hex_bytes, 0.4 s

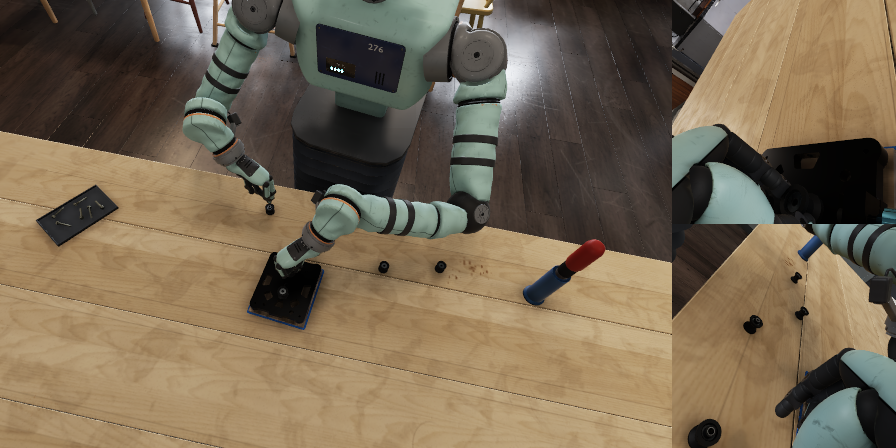R -119 704 527, 0 100 0, 88 0 -48, 21, tips 13 16 105, 12 63 106, 6 37 62. L -41 740 356, -1 100 -1, 86 1 51, 2, tips 14 -28 104, 13 -48 105, 6 -38 53. Base. Camera 1554, 6 84 54, 100 -7 0

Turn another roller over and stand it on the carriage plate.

800800800800800800BD08008008008008008008008008007EA7FD8678337D7801FFF800800800800800800800800800800800800
